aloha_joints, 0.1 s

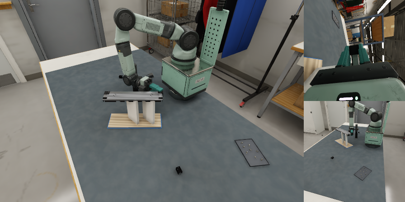R joints 21 65 8 122 -124 -81 89, 275 104 940, -29 96 1, 0 -1 100, 28. Camera 703 676 1482, -42 -64 -65, -84 55 0
[0.361, 1.133, 0.139, 2.121, -2.161, -1.411, 1.547, 0.29]

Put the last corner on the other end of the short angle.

[0.358, 1.132, 0.142, 2.114, -2.156, -1.412, 1.552, 0.27]
